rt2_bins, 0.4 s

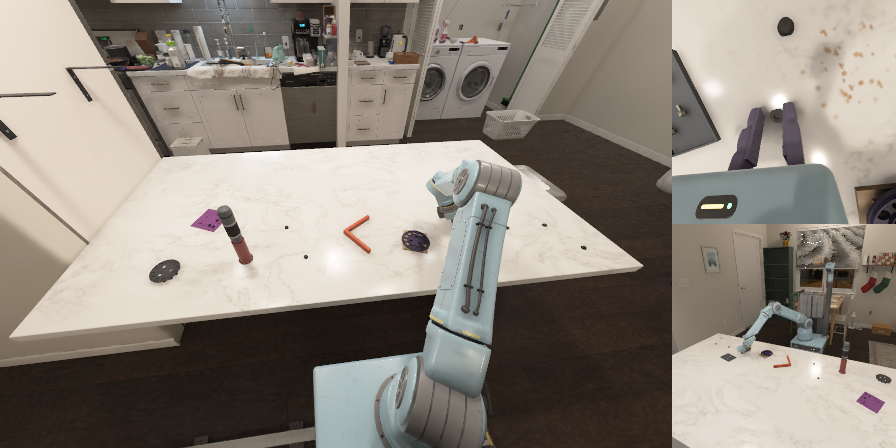R 586 -358 778, -21 -49 -85, -92 40 0, 23. Base. Camera 21 175 1396, 71 -8 -70, -12 -99 0

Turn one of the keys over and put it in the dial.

0 128 128 128 128 128 128 213 128 128 128
